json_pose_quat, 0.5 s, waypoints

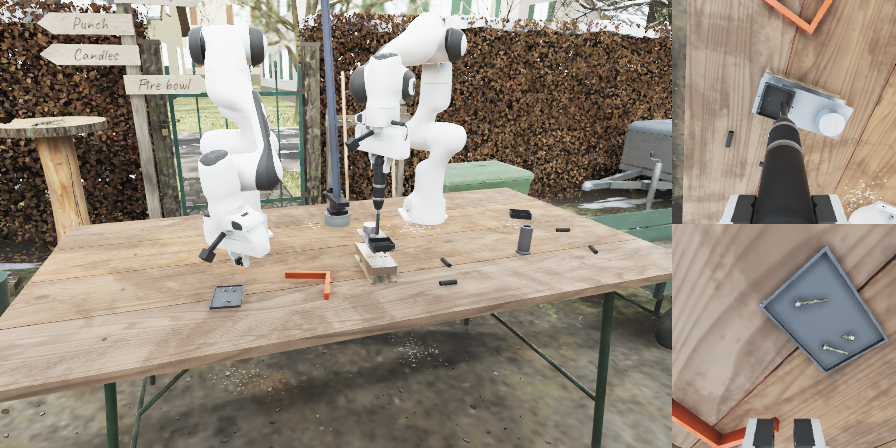R 485 -411 108, -4 15 -99, -78 -63 -6, 12. L 464 -21 327, 1 -2 -100, -97 -24 -1, 33. Camera 1521 -467 575, -90 27 -34, 29 96 0
{"right": {"position": [0.485, -0.411, 0.108], "rotation": [0.060, -0.901, 0.427, 0.053], "gripper": 0.012}, "left": {"position": [0.464, -0.021, 0.327], "rotation": [0.003, 0.787, -0.616, 0.009], "gripper": 0.033}}

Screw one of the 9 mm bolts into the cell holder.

{"right": {"position": [0.482, -0.460, 0.079], "rotation": [0.000, -0.925, 0.379, 0.000]}, "left": {"position": [0.465, -0.019, 0.317], "rotation": [0.000, 0.787, -0.616, 0.003], "gripper": 0.023}}
